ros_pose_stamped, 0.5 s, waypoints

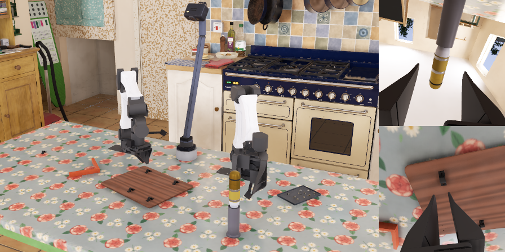R 257 -57 825, 5 -2 -100, 24 97 -1, 22. L 438 470 892, 100 5 -4, -5 100 -1, 75. Camera 1764 1012 1600, -83 -47 -32, -49 87 -1
right_pose: {position: {x: 0.2569, y: -0.0567, z: 0.8253}, orientation: {x: 0.119, y: 0.993, z: -0.006, w: 0.028}}
right_gripper: {position: 0.0220}
left_pose: {position: {x: 0.4377, y: 0.4704, z: 0.8919}, orientation: {x: -0.020, y: 0.720, z: 0.013, w: 0.693}}
left_gripper: {position: 0.0748}

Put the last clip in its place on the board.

right_pose: {position: {x: 0.3794, y: -0.2099, z: 0.8352}, orientation: {x: 0.047, y: 0.999, z: -0.006, w: 0.020}}
left_gripper: {position: 0.0747}
